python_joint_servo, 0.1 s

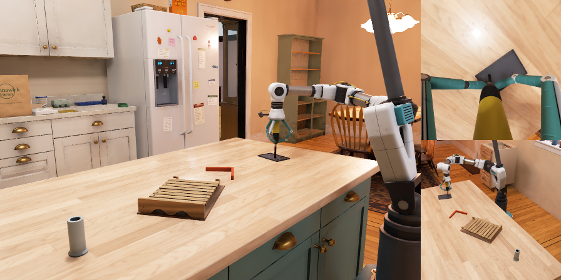R joints 118 38 -95 84 -84 93 -57, 656 -151 70, 3 -2 -100, 20 -98 3, 20, tips 0 -17 166, 13 7 166, -15 8 166. Torso joints 155. Base. Camera -243 1280 446, 68 -71 -20, -72 -69 -1
arm.servo_j([2.051, 0.671, -1.660, 1.460, -1.460, 1.624, -0.990])
arm.gripper.move(0.020)
arm.move_thumb(0.000, -0.017, 0.166)
arm.move_index(0.013, 0.007, 0.166)
arm.move_middle(-0.015, 0.008, 0.166)
torso.move(0.155)
base.move(0.000, 0.000, 0.000)

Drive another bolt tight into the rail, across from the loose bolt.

arm.servo_j([2.052, 0.666, -1.665, 1.452, -1.456, 1.629, -0.768])
arm.gripper.move(0.005)
arm.move_thumb(0.000, 0.005, 0.150)
arm.move_index(-0.006, -0.003, 0.151)
arm.move_middle(0.012, -0.011, 0.142)
